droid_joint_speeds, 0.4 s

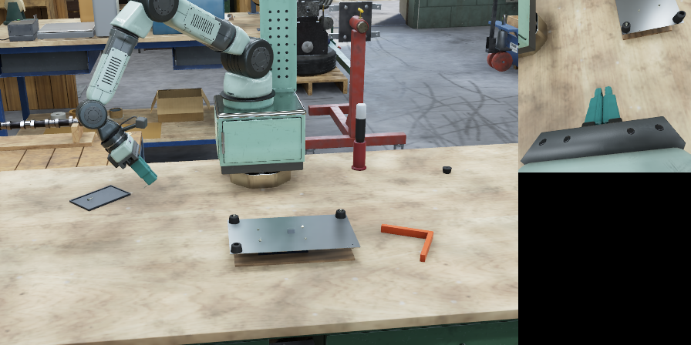R joints 53 52 -2 96 24 65 19, 299 -316 139, 1 59 -81, 100 -1 0, 5. Camera 2013 -197 838, -92 9 -38, 10 99 -2

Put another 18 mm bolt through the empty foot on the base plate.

[-0.04, 0.18, 0.25, -0.11, 0.47, 0.25, 0.30, 0.95]
